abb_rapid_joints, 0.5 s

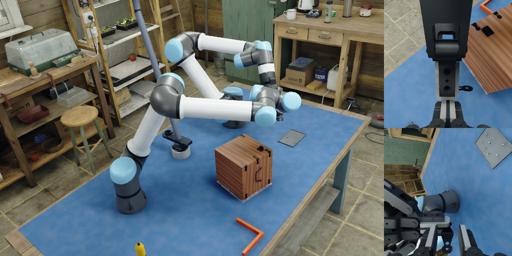R joints 32 32 63 77 36 157, 450 212 324, -58 58 -56, 41 -39 -83, 25. L joints -12 -36 130 115 63 129, 415 245 319, 41 -38 -83, -70 -72 -2, 0. Camera 1166 -1089 1183, -59 60 -54, 75 65 -10
T_ROB_R: MoveAbsJ [32.1,31.7,63.4,77.4,36.4,157.0], vmax, fine, tool0;
T_ROB_R: g_MoveTo 25.0;
T_ROB_L: MoveAbsJ [-11.9,-36.2,129.8,114.8,62.8,128.5], vmax, fine, tool0;
T_ROB_L: g_MoveTo 0.2;

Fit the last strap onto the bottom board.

T_ROB_R: MoveAbsJ [32.1,31.6,63.6,77.6,36.4,157.0], vmax, fine, tool0;
T_ROB_R: g_MoveTo 10.3;
T_ROB_L: g_MoveTo 0.0;
